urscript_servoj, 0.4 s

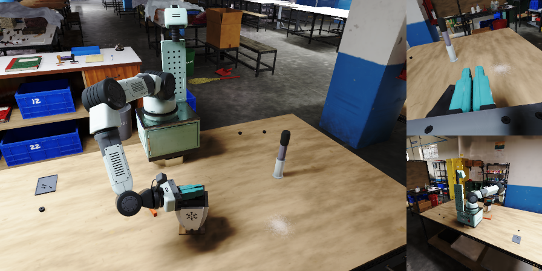R joints 43 72 28 85 45 79 36, 486 -34 190, 1 99 -11, 100 -1 0, 6. Camera 1102 -277 797, -79 33 -52, 38 93 1
servoj([0.7553, 1.2537, 0.4886, 1.4841, 0.7789, 1.3808, 0.6321])
rq_move(238)

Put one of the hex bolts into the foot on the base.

servoj([0.7536, 1.2571, 0.4883, 1.4834, 0.7792, 1.3786, 0.6301])
rq_move(241)
